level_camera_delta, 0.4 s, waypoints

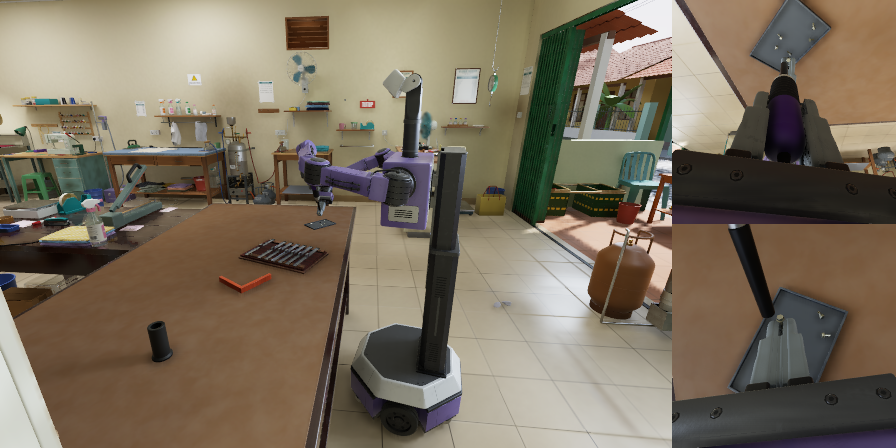R -90 513 1675, -22 69 -69, -95 0 31, 2. L -108 352 1593, 13 90 41, -91 -6 42, 30. Base. Camera 581, 0 33 95, 100 0 0

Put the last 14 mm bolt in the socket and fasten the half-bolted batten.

R501500500500501500498 L501499500499494497470 B500500500
